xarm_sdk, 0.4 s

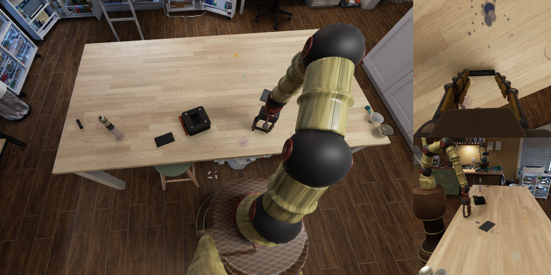R 496 -170 39, 0 -1 -100, -43 -90 1, 66. Base. Camera 39 183 980, 41 -4 -91, -9 -100 0
arm.set_servo_cartesian([496.2, -170.4, 39.3, 179.4, 0.0, -25.6])
arm.set_gripper_position(427)
base.move(0.0, 0.0, 0.0)

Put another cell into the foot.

arm.set_servo_cartesian([505.9, -126.4, 100.4, 179.3, 0.5, -10.1])
arm.set_gripper_position(366)
